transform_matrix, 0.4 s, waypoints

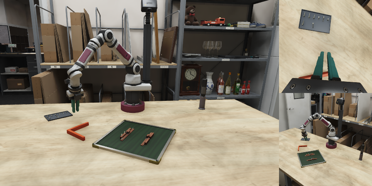R 196 -353 835, -36 -11 -93, -55 83 11, 11. Camera 1264 -126 1212, -96 13 -25, 13 99 2
matrix: -0.753 -0.552 -0.358 0.196 -0.551 0.826 -0.114 -0.353 0.359 0.111 -0.927 0.835; gripper: 0.011

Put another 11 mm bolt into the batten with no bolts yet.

matrix: -0.601 -0.391 -0.697 0.072 -0.260 0.920 -0.292 -0.430 0.756 0.005 -0.655 0.800
